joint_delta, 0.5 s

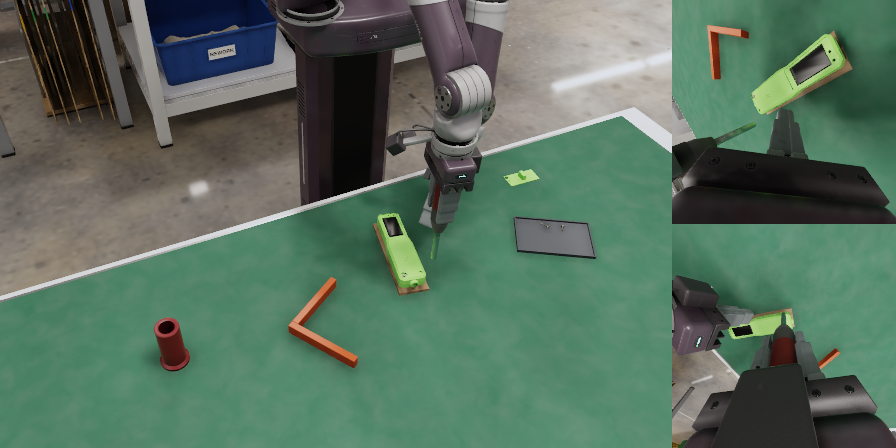R joints -4 31 45 61 -1 43 -72, 516 -160 946, -1 -1 -100, 97 -24 -1, 32. L joints -33 45 47 72 140 23 -73, 441 -125 839, 30 -49 -82, -43 69 -58, 0. Torso joints 782. Base. Camera 1158 -675 1682, -64 32 -69, 44 90 1

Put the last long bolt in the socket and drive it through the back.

R502498500501501500498490 L499500500499501499500500 B501511500
